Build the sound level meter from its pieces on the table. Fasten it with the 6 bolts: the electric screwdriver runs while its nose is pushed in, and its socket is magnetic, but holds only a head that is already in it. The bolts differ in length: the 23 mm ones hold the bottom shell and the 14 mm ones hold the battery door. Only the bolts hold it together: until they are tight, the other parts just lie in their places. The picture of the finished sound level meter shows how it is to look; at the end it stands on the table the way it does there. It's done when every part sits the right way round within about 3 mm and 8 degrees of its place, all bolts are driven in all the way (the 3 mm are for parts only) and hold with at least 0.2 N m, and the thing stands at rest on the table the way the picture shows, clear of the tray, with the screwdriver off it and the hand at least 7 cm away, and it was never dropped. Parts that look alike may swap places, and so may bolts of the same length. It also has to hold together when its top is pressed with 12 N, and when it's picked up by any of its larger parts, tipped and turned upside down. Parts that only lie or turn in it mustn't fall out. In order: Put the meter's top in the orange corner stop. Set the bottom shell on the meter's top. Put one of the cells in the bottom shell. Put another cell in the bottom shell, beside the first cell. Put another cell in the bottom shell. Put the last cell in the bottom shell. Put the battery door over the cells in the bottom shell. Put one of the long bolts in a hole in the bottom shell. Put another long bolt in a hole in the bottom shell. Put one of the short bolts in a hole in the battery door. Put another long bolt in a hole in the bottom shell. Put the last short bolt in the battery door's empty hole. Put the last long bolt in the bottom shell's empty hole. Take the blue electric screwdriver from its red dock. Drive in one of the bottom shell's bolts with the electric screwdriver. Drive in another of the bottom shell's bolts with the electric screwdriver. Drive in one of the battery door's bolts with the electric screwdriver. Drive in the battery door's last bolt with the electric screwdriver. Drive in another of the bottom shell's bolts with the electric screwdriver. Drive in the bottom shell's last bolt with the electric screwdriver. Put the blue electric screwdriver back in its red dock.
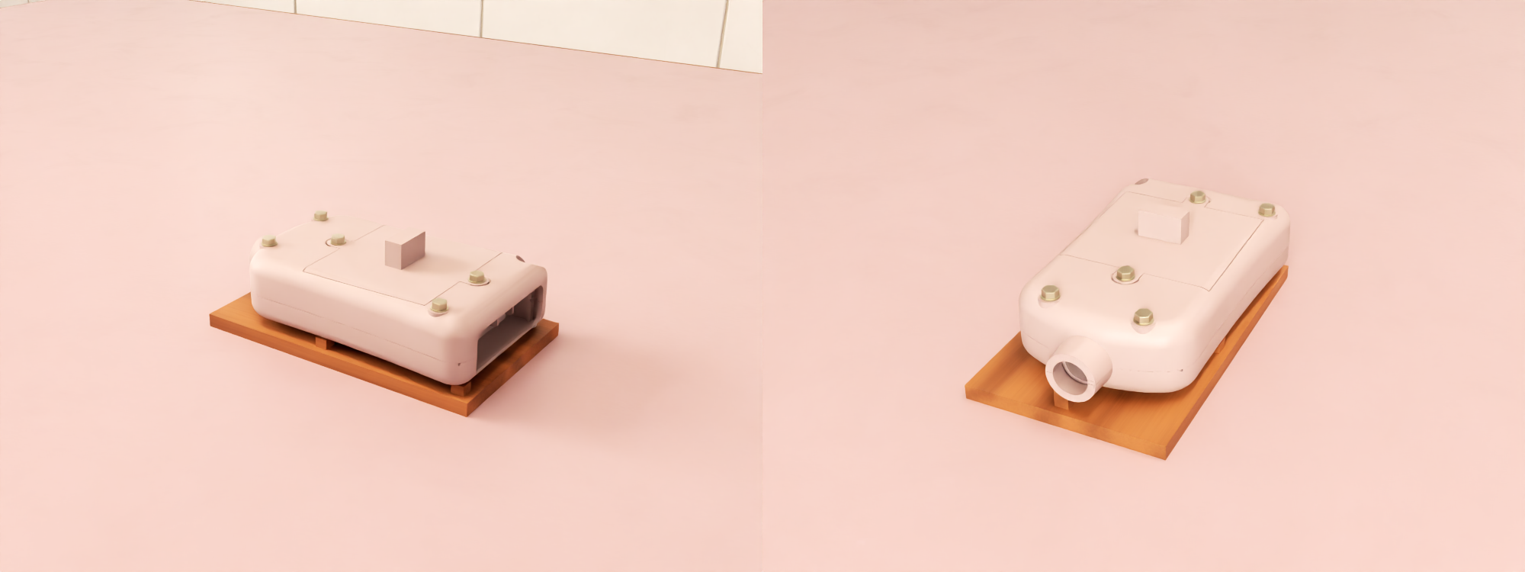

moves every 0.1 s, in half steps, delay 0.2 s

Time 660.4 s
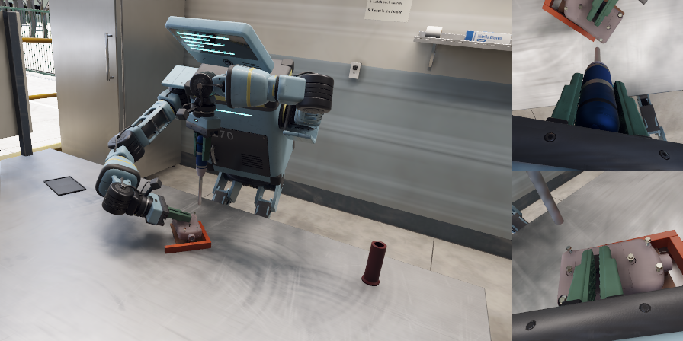C520 R463637506586537534537499407007e396604561 L467592517500600500433500574033e544535510

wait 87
L498502500
L496506499
L492512498
L488518497e490504500
L488522497
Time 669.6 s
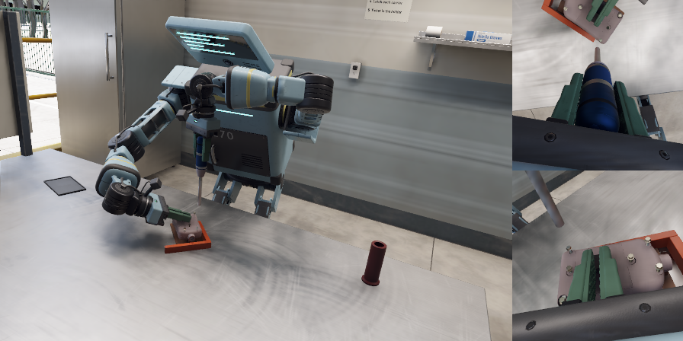C520 R463637506586537534537499407007e396604561 L467593517500600500433500574033e543536509

L492518498
L494514499
L498508500
hold
hold
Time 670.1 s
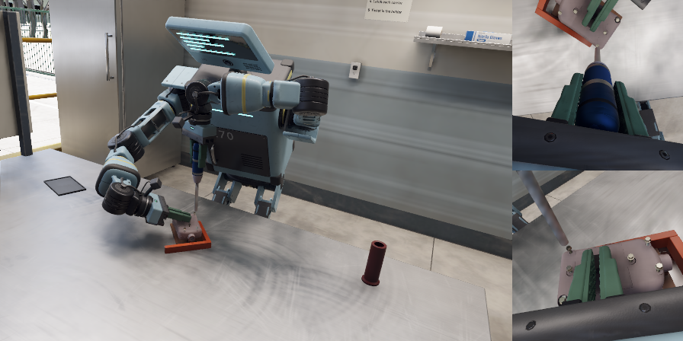C520 R463637506586537534537499407007e396604561 L464598517500600500432500574033e541538509

hold
L500500500
hold
hold
L500502500
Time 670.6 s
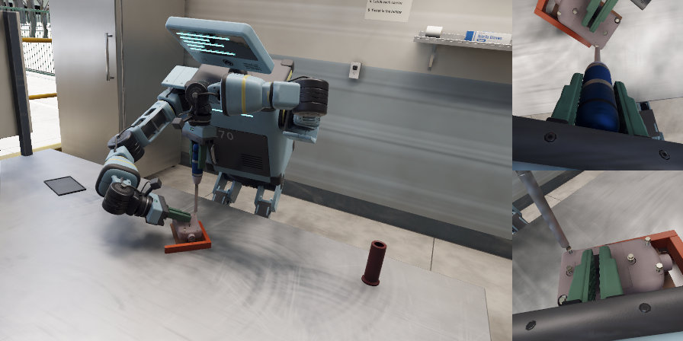C520 R463637506586537534537499407007e396604561 L464598517500600500432500574033e541538509

L500504498
L500506498
L500508498
hold
hold
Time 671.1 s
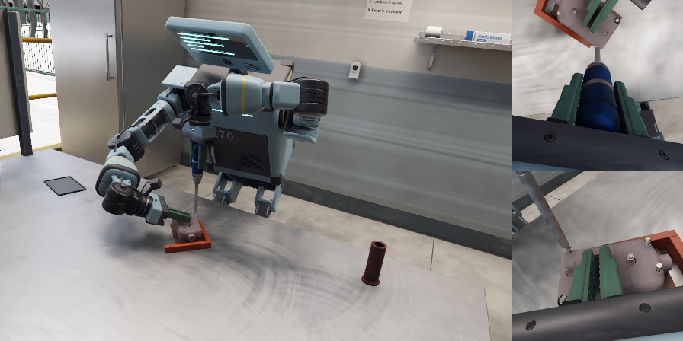C520 R463637506586537534537499407007e396604561 L464599517500600500432500574033e541538509

L500506500
L498508500
hold
hold
hold
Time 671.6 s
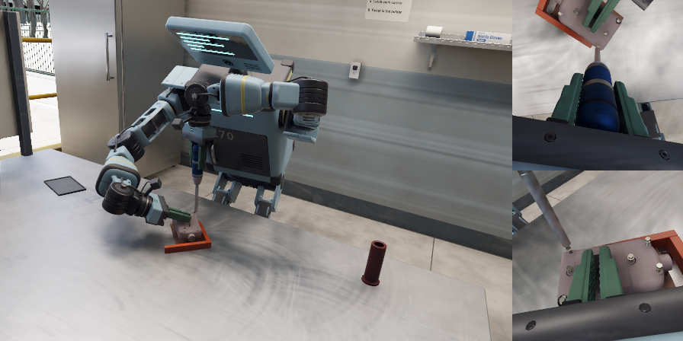C520 R463637506586537534537499407007e396604561 L464599517501600499432501574033e541538509

L500508502
hold
hold
hold
L495506503505502505500
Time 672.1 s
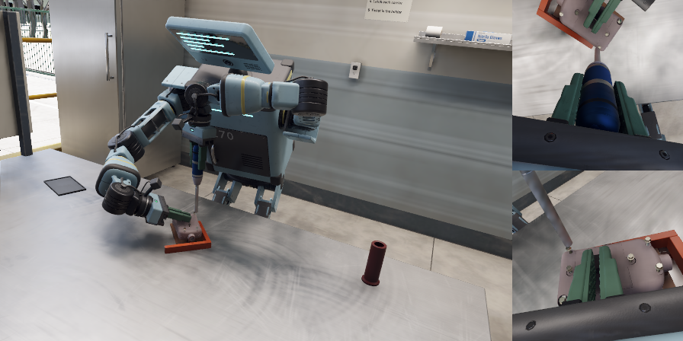C520 R463637506586537534537499407007e396604561 L465599517502600498432503574033e540538509

hold
hold
hold
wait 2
Le495640468
L498502498
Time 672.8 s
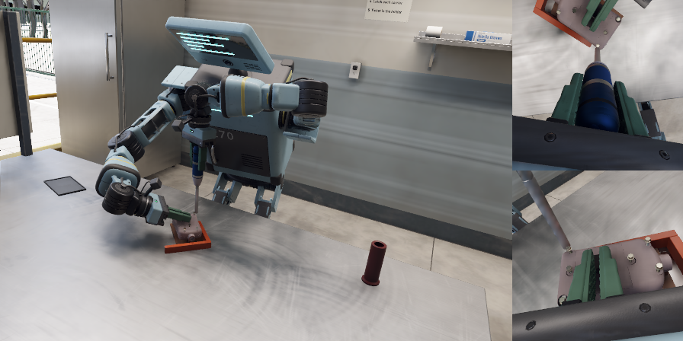C520 R463637506586537534537499407007e396604561 L465600517501600500433500574033e541539509

L502494492
L497486495
hold
L500496498
hold
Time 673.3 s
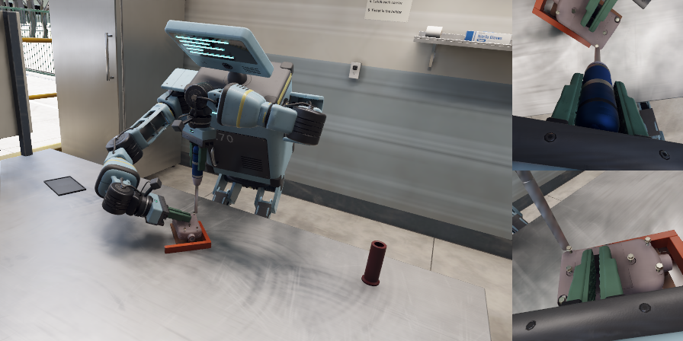C520 R463637506586537534537499407007e395606561 L464599517500600500433500574033e540556505

L500498498
hold
hold
L498502498
L498506498
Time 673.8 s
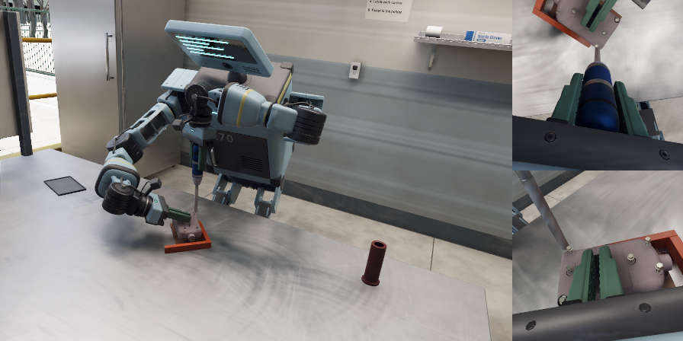C520 R463637506586537534537499407007e395606561 L464599517500600500433499574033e540556505

L501506496
L500508498
hold
L500508498
hold
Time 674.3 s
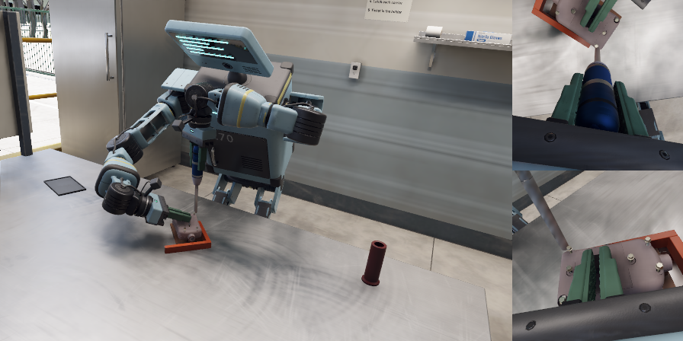C520 R463637506586537534537499407007e395606561 L464600517499600501433499574033e540556505

hold
L498508498
hold
hold
L498504500
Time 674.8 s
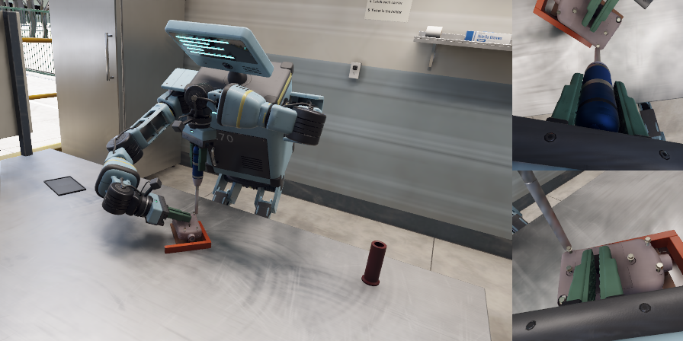C520 R463637506586537534537499407007e395606561 L465601517501600501433500574033e540557505

L498506498
hold
L498506498
hold
hold
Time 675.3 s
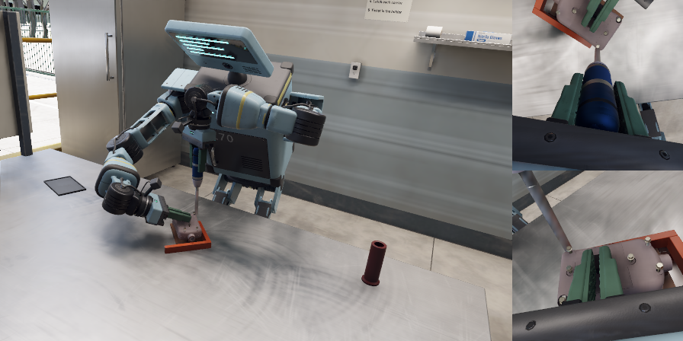C520 R463637506586537534537499407007e395606561 L465601517500600500433500574033e540557505

hold
Le485584495
hold
L500506498
L502504500
L504508501
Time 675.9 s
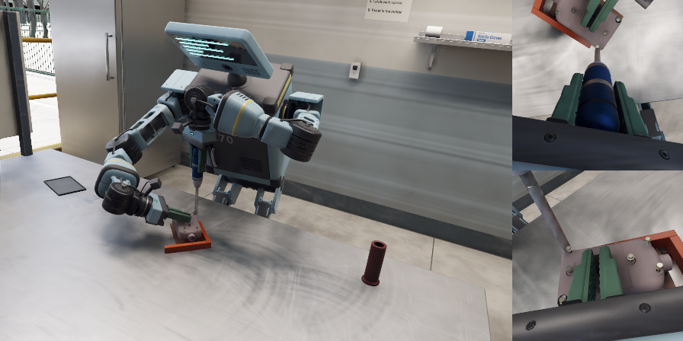C520 R463637506586537534537499407007e394607561 L465601517500600500433500574033e538567504

hold
L500508500
hold
hold
L497502497
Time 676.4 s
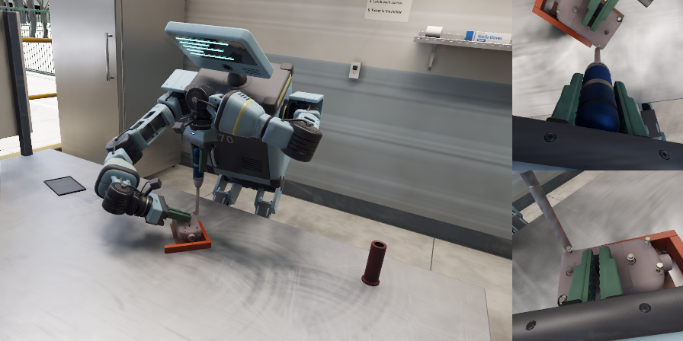C520 R463637506586537534537499407007e394607561 L465602517501600500433501574033e538567504

L496502499
L496504499
L496504499
L497504497
L497502497
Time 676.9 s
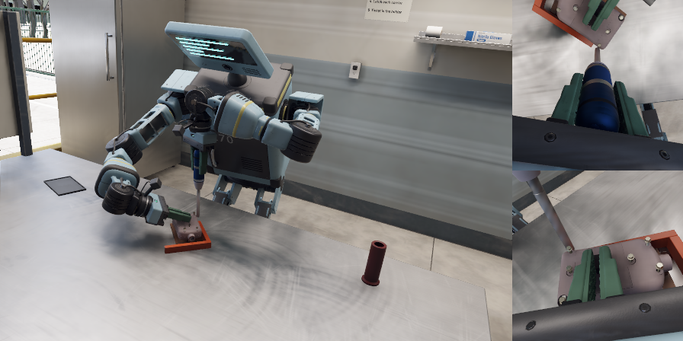C520 R463637506586537534537499407007e394607561 L466603517502600500433501574033e538568504

L496502499
L496504499
L496504499
L497502497
L496502499
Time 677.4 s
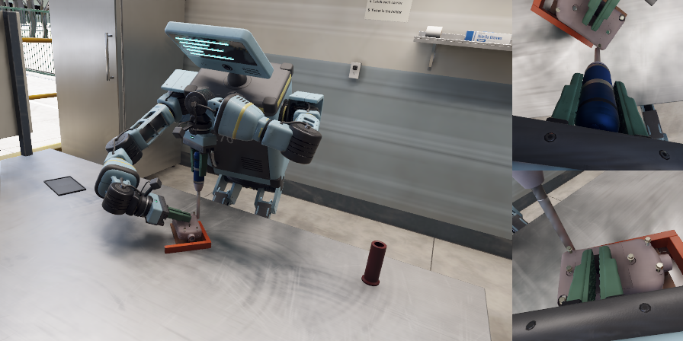C520 R463637506586537534537499407007e394607561 L466605517502600500433501574033e538569504

L496504499
hold
L497502497
L497504497
L496504499
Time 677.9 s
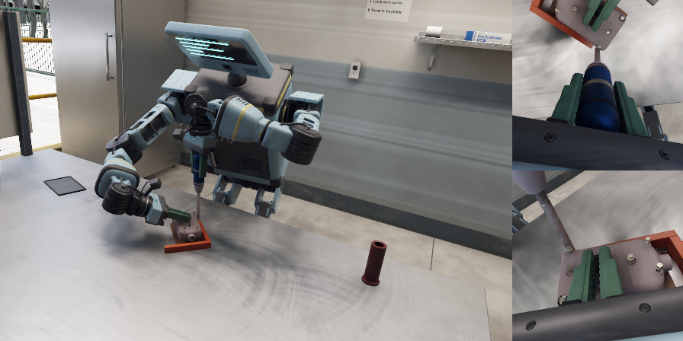C520 R463637506586537534537499407007e394607561 L466606517502600500433501574033e538570504

L494502499
L494504499
L496504499
L496504499
L496502499
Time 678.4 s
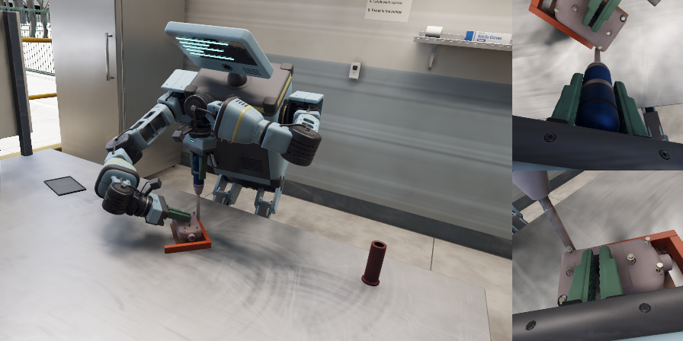C520 R463637506586537534537499407007e394607561 L466607517502600500433501574033e538570504

L496504499
L496504499
hold
L495502497
L495504497
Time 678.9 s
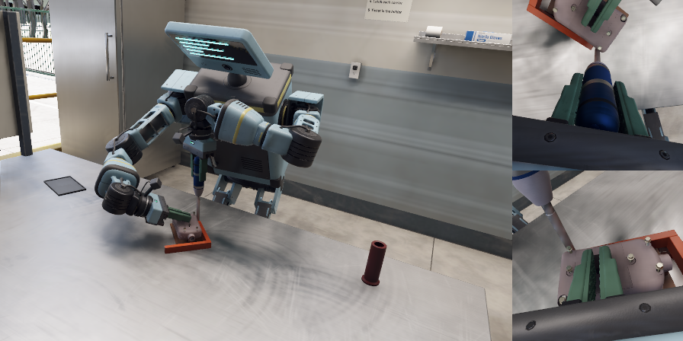C520 R463637506586537534537499407007e394607561 L466609517502600500433501574033e539571504

L494504499
L496502499
L496502499
L496502499
L494504499
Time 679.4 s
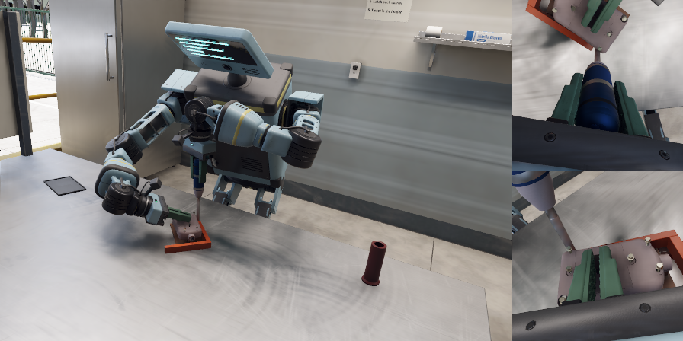C520 R463637506586537534537499407007e394607561 L466610517502600500433501574033e539572504

hold
L494506499
hold
hold
L496506499
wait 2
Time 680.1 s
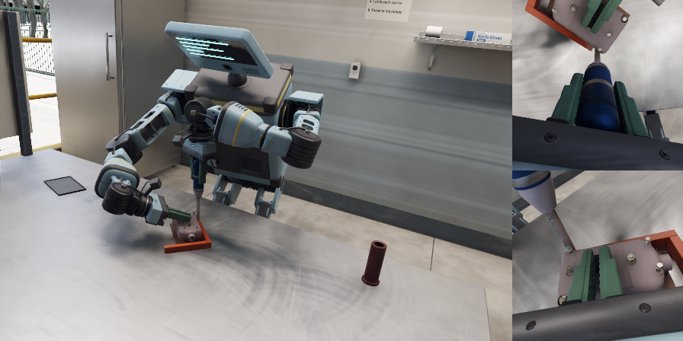C520 R463637506586537534537499407007e394607561 L466611517502600500433501574033e539572504

hold
hold
hold
hold
Le478608518
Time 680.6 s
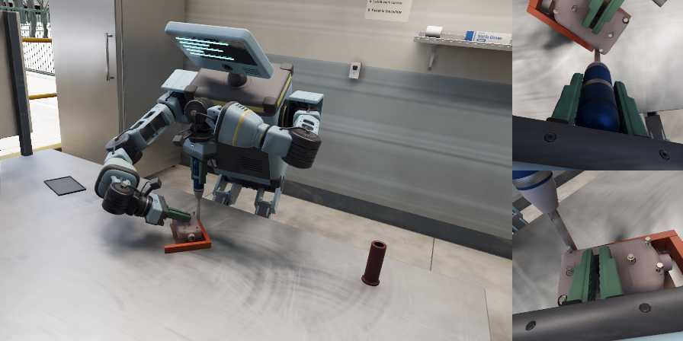C520 R463637506586537534537499407007e394607561 L466611517502600499433502574033e539572504

hold
hold
hold
hold
hold
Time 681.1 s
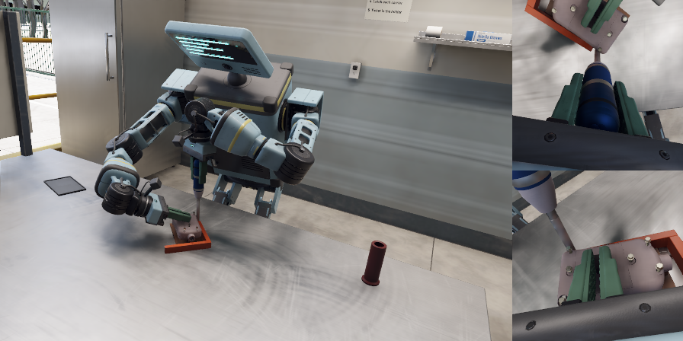C520 R462637506586537534537499407007e394606561 L466611517502600500433501574033e535585506

hold
hold
hold
hold
hold
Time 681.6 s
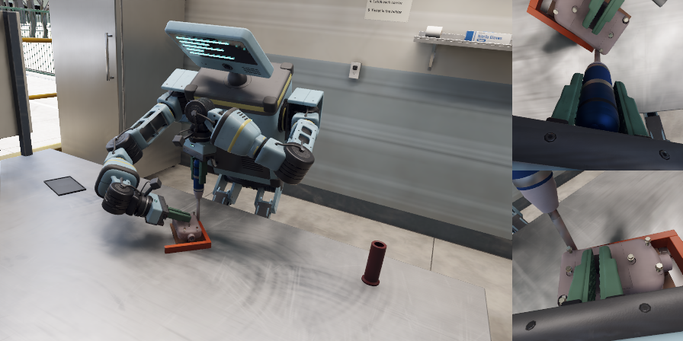C520 R462637506586537534537499407007e394606561 L466611517502600499433502574033e535585506

hold
hold
hold
hold
hold
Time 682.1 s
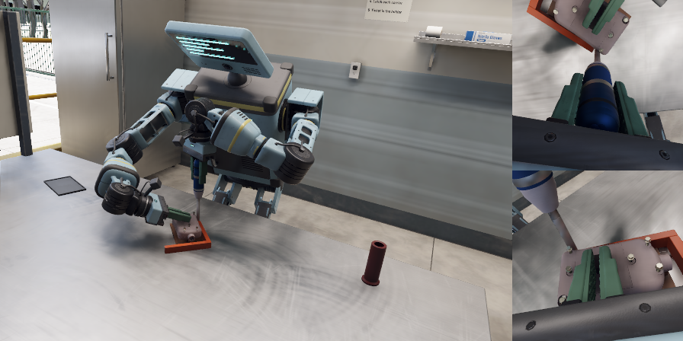C520 R462637506586537534537499407007e394606561 L466611517502600499433502574033e535585506

hold
hold
hold
hold
hold
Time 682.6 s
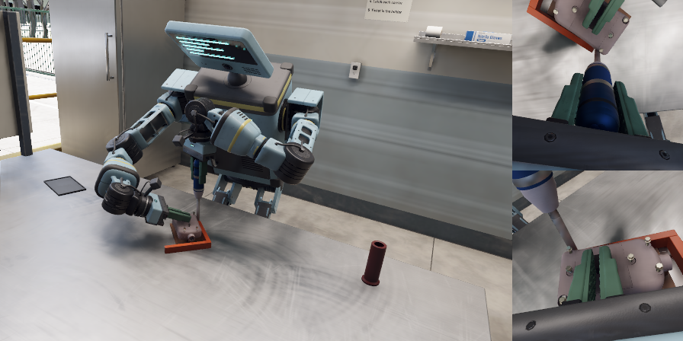C520 R462637506586537534537499407007e394606561 L466611517502600499433502574033e535585506

hold
hold
hold
hold
hold
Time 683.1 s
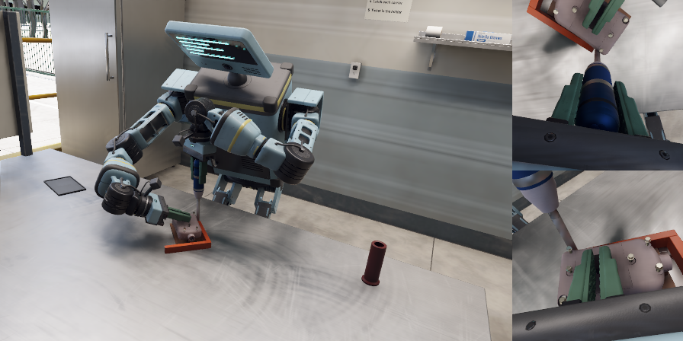C520 R462637506586537534537499407007e394606560 L466611517502600499433502574033e535585506

hold
hold
hold
hold
hold
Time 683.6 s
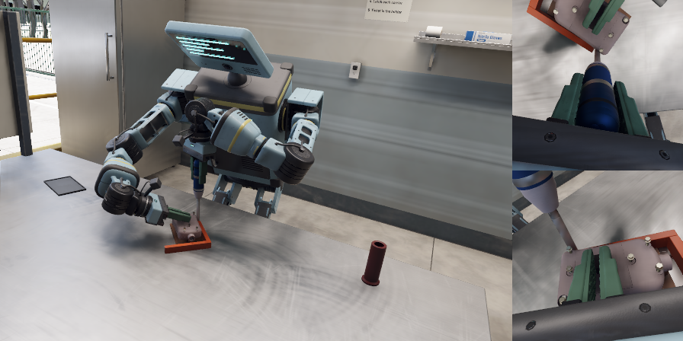C520 R462637506586537534537499407007e394606560 L466611517502600499433502574033e535585506

hold
hold
hold
hold
hold
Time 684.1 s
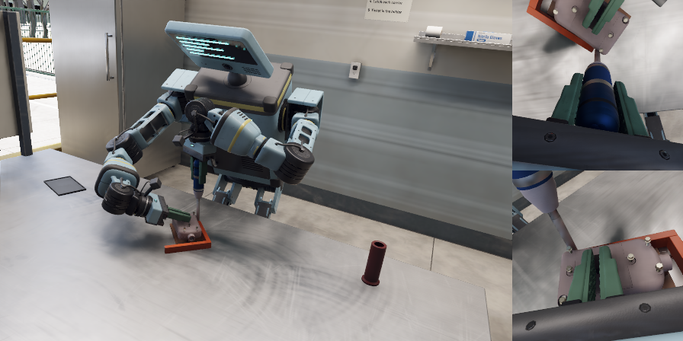C520 R462637506586537534537499407007e394606560 L466611517502600499433502574033e535585506

hold
hold
hold
hold
hold
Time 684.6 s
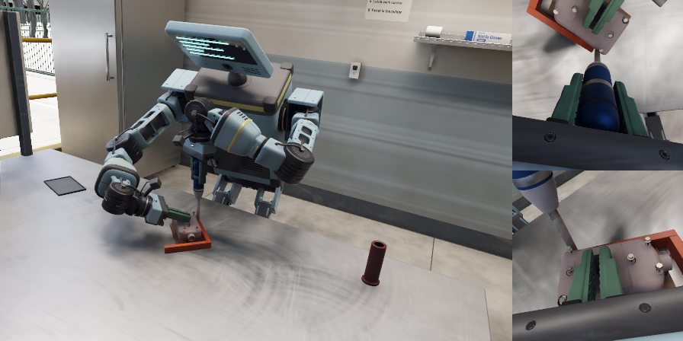C520 R462637506586537534537499407007e394606560 L466611517502600499433502574033e535585506

hold
hold
hold
hold
hold
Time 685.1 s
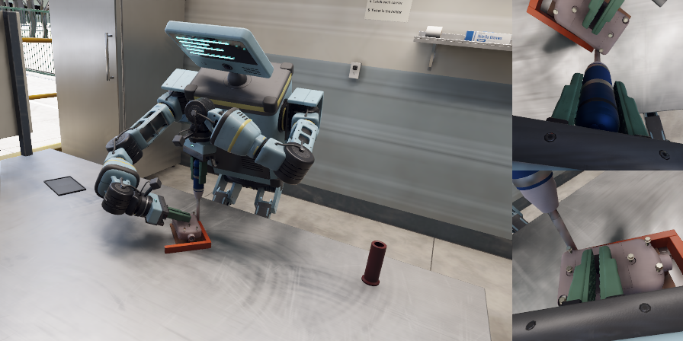C520 R462637506586537534537499407007e394606560 L466611517502600499433502574033e535585506

hold
hold
hold
hold
hold
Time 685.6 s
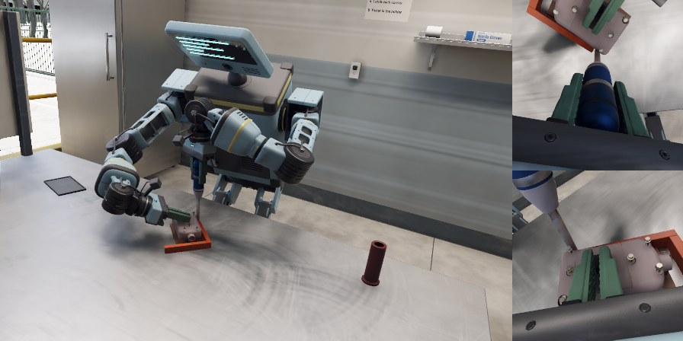C520 R462637506586537534537499407007e394606560 L466611517502600499433502574033e535585506

hold
hold
hold
hold
hold
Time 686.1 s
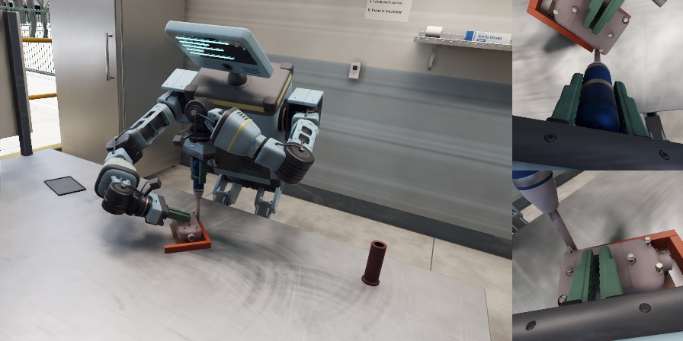C520 R462637506586537534537499407007e394606560 L466611517502600499433502574033e535585506

hold
hold
hold
hold
hold
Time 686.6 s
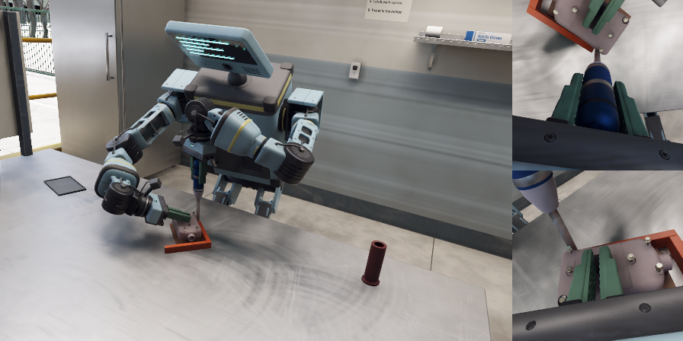C520 R462637506586537534537499407007e394606560 L466611517502600499433502574033e535585506

hold
hold
hold
hold
hold
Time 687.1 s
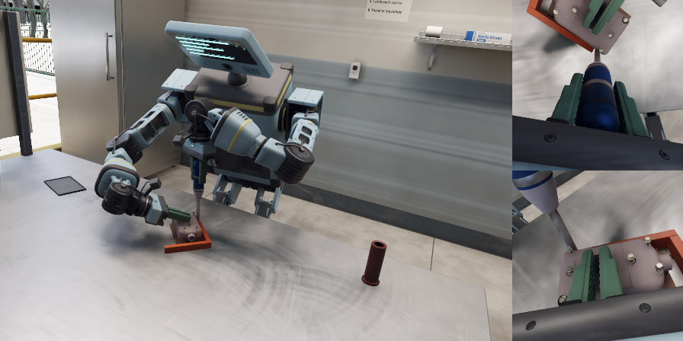C520 R462637506586537534537499407007e394606560 L466611517502600499433502574033e535585506

hold
hold
hold
hold
hold
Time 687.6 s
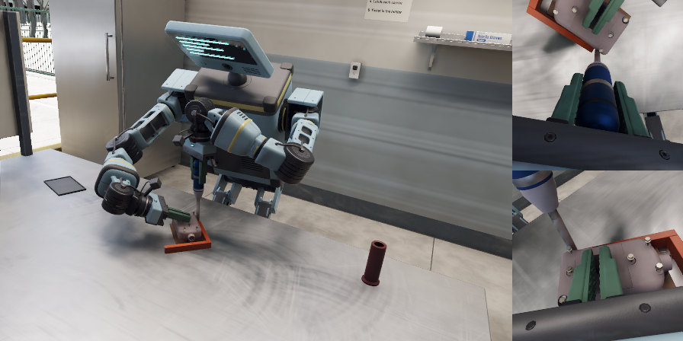C520 R462637506586537534537499407007e394606560 L466611517502600499433502574033e535585506

hold
hold
hold
hold
hold
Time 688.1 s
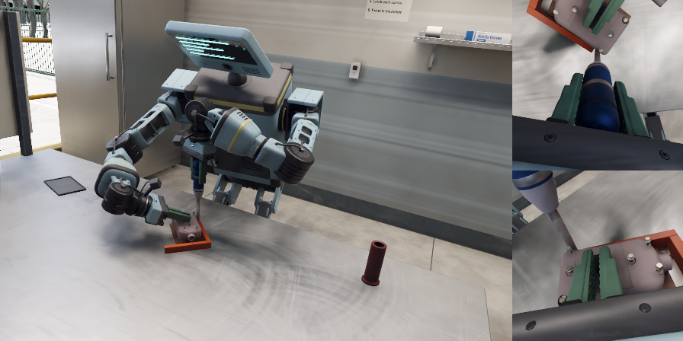C520 R462637506586537534537499407007e394606560 L466611517502600499433502574033e535585506

hold
hold
hold
hold
hold
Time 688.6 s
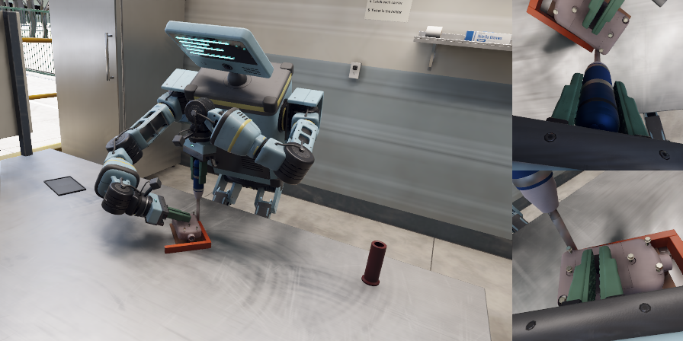C520 R462637506586537534537499407007e394606560 L466611517502600499433502574033e535585506

hold
hold
hold
hold
hold
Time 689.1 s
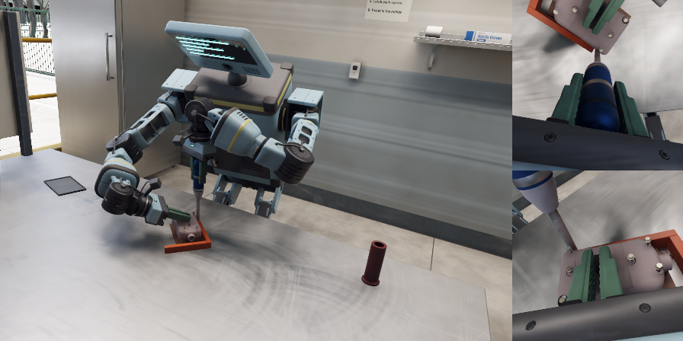C520 R462637506586537534537499407007e394606560 L466611517502600499433502574033e535585506

hold
hold
hold
hold
hold
